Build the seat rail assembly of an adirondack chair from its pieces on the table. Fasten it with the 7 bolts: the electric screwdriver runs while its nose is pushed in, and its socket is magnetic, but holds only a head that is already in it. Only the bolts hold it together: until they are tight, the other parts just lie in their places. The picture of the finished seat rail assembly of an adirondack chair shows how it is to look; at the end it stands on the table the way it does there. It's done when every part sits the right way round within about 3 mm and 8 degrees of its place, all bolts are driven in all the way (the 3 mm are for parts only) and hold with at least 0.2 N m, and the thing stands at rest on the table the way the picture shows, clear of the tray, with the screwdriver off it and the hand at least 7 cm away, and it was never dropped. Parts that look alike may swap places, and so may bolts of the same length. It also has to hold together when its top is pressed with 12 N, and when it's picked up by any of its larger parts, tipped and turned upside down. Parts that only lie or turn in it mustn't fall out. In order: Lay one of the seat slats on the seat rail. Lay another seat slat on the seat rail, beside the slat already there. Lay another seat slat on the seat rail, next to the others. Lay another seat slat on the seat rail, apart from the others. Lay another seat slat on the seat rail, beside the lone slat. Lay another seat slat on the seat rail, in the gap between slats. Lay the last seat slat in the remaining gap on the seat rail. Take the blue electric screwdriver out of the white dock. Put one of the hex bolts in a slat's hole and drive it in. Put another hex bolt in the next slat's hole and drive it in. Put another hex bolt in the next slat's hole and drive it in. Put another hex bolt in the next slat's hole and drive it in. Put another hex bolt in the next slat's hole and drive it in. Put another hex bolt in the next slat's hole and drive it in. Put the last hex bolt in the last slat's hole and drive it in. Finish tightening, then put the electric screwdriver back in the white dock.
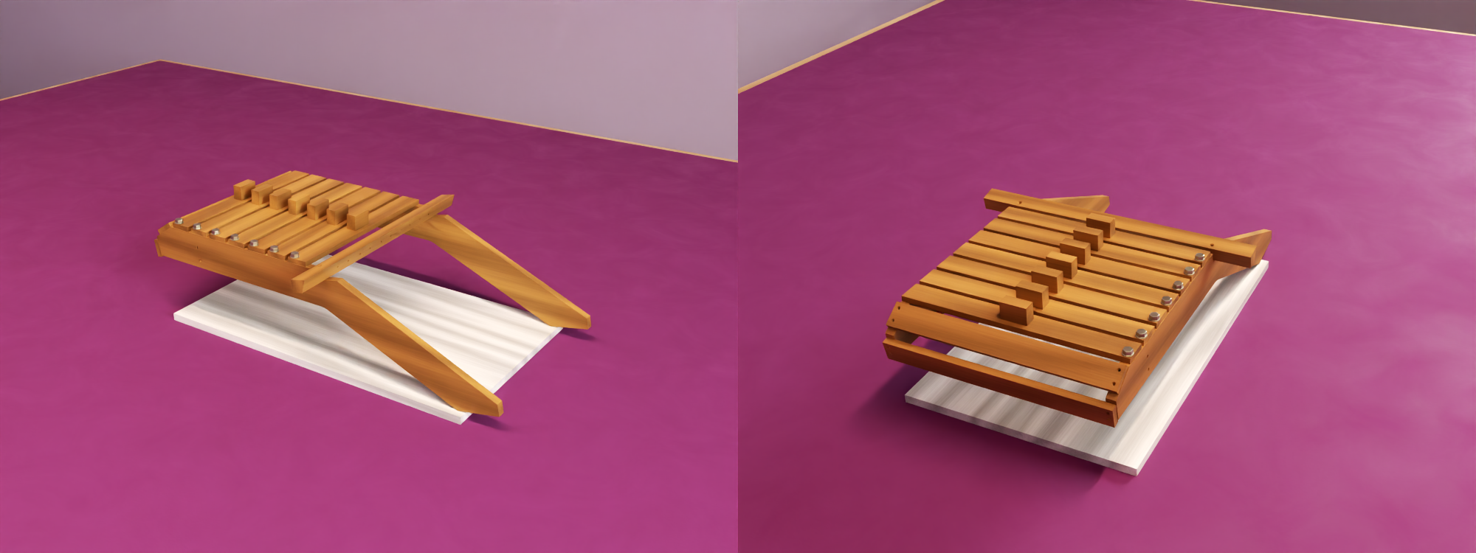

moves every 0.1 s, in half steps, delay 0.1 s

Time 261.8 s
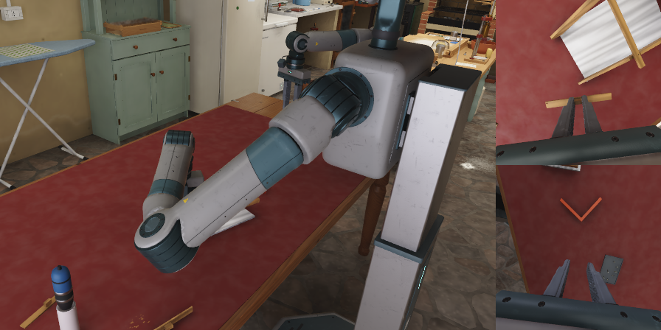C528 R548647651500600500436500576039e630578674 L463687507500600500597500525017e469634421

L554468620503586499500e424462629
L552466619503586499500e435462635
L550464619503586499500e441456640
L546468617500584500500e452458640
L544476612500582500500
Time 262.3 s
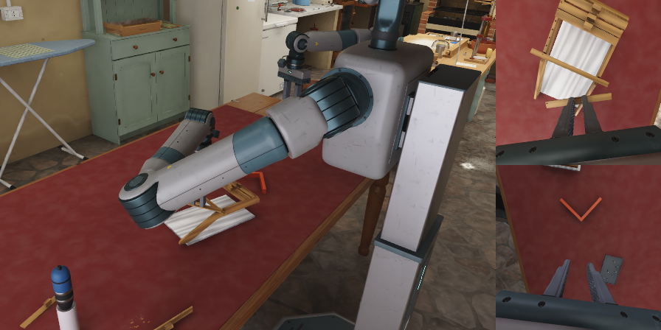C528 R548647651500600500436500576039e630578674 L474681532500600500593500464017e455628448

L540490601500574500500
L535504586502564501500
L526520561503546499500
L515530537503528499500
L506526516
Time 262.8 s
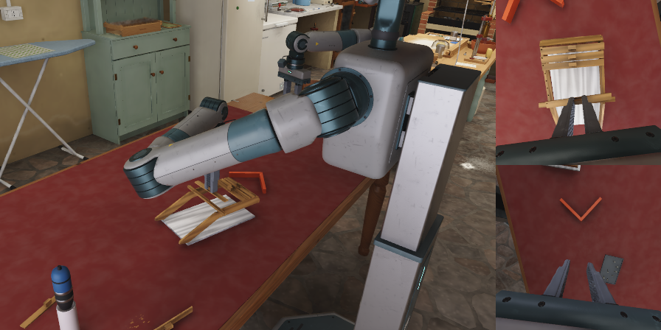C528 R548647651500600500436500576039e630578674 L481681551500600499567499426017e451624472

hold
hold
hold
hold
hold
L501498498
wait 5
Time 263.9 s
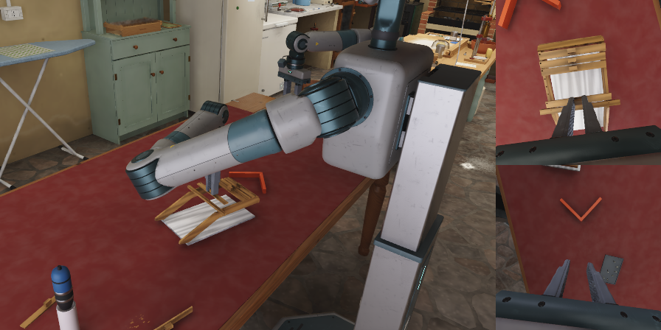C528 R548647651500600500436500576039e630578674 L481684552500600500565500424017e452626473

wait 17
L501500498
L499508497499502502500
L497516497
L497520497
L497518497
hold
hold
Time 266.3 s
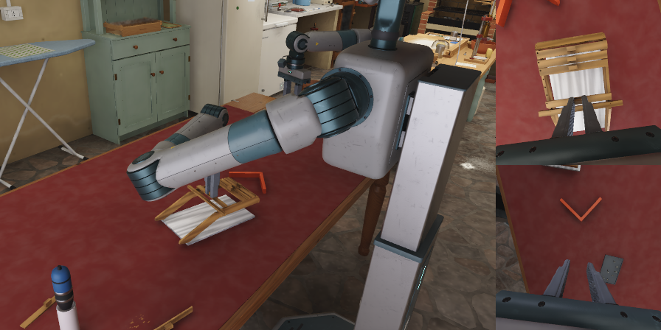C528 R548647651500600500436500576039e630578674 L481687552500600499564500423017e452627473

L502500496
hold
hold
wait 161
L501498498500500500515
L499498497500500500510
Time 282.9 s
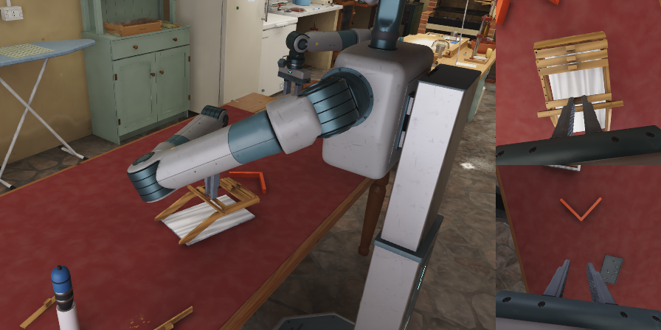C528 R548647651500600500436500576039e630578674 L481688552500600500564500423017e453627473

hold
hold
L501492498
L499472497
L499454487502496501500
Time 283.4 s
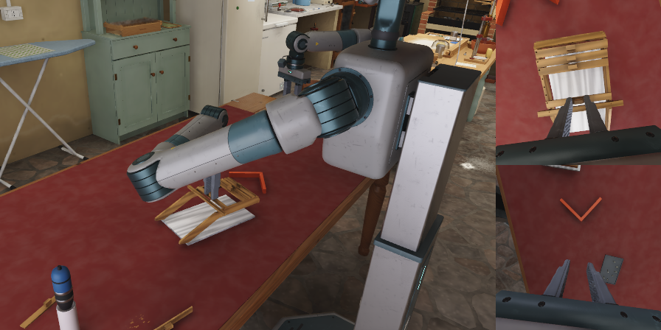C528 R548647651500600500436500576039e630578674 L480687552500600499564500423027e452627473

L498444458502484501500
L498454423500470500505
L494476389500458500500
L490498368501450498500
L486512358500446500500
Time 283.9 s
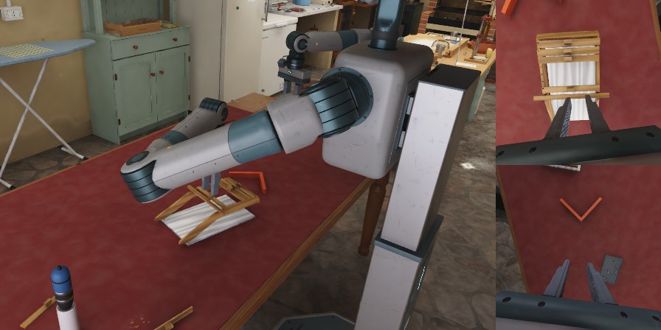C528 R548647651500600500436500576039e630578674 L480679543499600500574501433032e451624464

L485514355500444500500
L486516353498444499500
L486516353498444499500
L486520351498444499500
L488522352500444500504
